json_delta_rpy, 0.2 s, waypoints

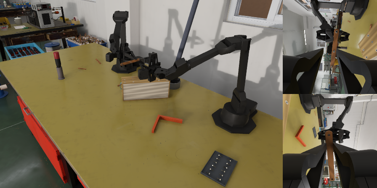R 300 -55 252, 2 100 -4, 0 4 100, 12. L 316 16 265, -2 -100 2, -1 -2 -100, 26. Camera 1002 781 664, -58 -64 -50, -74 67 1

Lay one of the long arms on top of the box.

{"right": {"position": {"x": -1.9, "y": 9.3, "z": -0.2}, "rotation": {"roll": 0.7, "pitch": -0.2, "yaw": -0.8}, "grip": 0.12}, "left": {"position": {"x": 0.1, "y": -0.1, "z": 0.3}, "rotation": {"roll": 0.0, "pitch": -0.2, "yaw": 0.0}, "grip": 0.40}}
